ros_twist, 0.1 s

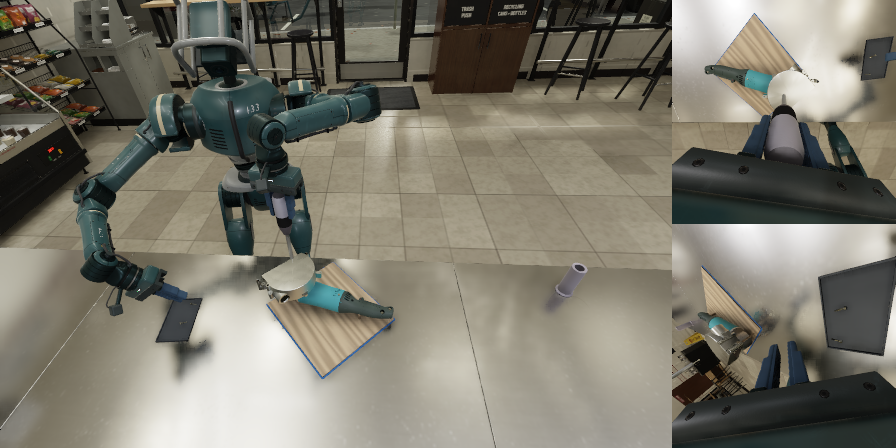R 517 -200 890, -2 63 -78, -15 -77 -62, 12. L 493 126 1125, 1 -1 -100, -45 -89 0, 38. Base. Camera 1115 198 1618, -74 7 -67, 14 99 -6

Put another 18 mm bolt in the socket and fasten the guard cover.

right_twist: {linear: {x: 0.002, y: -0.045, z: -0.058}, angular: {x: -0.32, y: 0.79, z: -1.07}}
right_gripper: {position: 0.012}
left_twist: {linear: {x: -0.014, y: 0.164, z: -0.075}, angular: {x: 0.00, y: 0.00, z: 0.00}}
left_gripper: {position: 0.000}
cmd_vel: {linear: {x: 0.000, y: 0.000}, angular: {z: 0.00}}
